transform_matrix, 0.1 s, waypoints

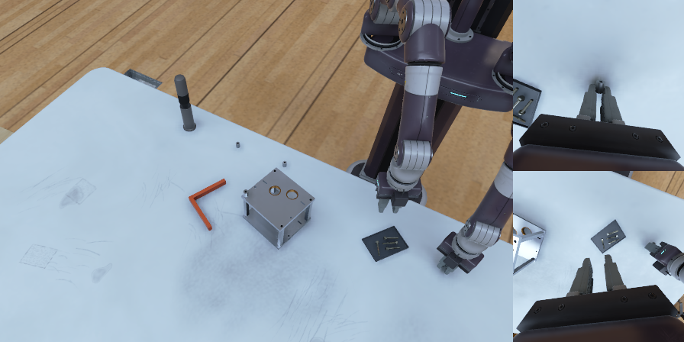R 504 26 969, -3 2 -100, -44 90 3, 24. L 481 238 780, 0 -1 -100, 32 95 -1, 14. Base. Camera 1125 -5 1863, -50 -29 -81, -50 87 0
right matrix: -0.900 -0.435 -0.033 0.504 -0.436 0.900 0.021 0.026 0.021 0.033 -0.999 0.969; gripper: 0.024
left matrix: -0.946 0.324 -0.003 0.481 0.324 0.946 -0.006 0.238 0.001 -0.007 -1.000 0.780; gripper: 0.014
base: 0.000 0.000 0.000

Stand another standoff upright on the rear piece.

right matrix: -0.928 -0.326 -0.183 0.477 -0.367 0.885 0.287 0.006 0.068 0.333 -0.940 1.011
left matrix: -0.993 0.110 -0.050 0.476 0.114 0.990 -0.084 0.221 0.040 -0.089 -0.995 0.821; gripper: 0.008
base: 0.000 0.001 0.000
